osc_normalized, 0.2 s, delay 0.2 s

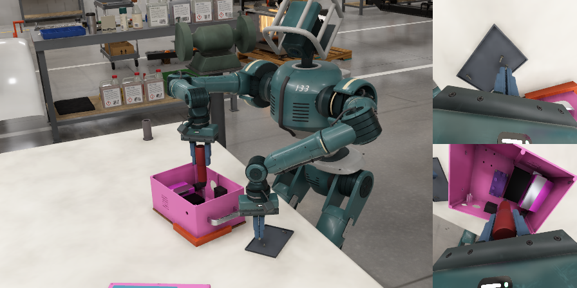R 469 -54 186, 1 2 -100, 50 -87 -1, 34. L 473 206 34, 0 0 -100, 78 -62 0, 2. Base. Camera 1348 1114 833, -58 -72 -38, -76 64 -5

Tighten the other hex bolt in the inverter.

[-0.001, 0.000, -0.008, 0.000, 0.000, 0.000, 0.99, 0.000, 0.000, 0.000, 0.000, 0.000, 0.000, 1.00, 0.000, 0.000, 0.000]
